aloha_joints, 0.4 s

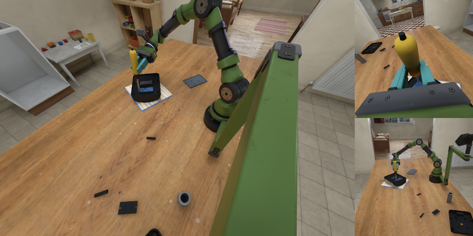R joints 28 40 15 87 27 99 27, 473 53 197, 6 93 -37, 100 -8 -4, 33. Camera 16 436 537, 29 -51 -81, -87 -49 0
[0.489, 0.699, 0.256, 1.518, 0.463, 1.727, 0.467, 0.36]

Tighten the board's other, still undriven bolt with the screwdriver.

[0.488, 0.699, 0.254, 1.513, 0.458, 1.728, 0.472, 0.25]
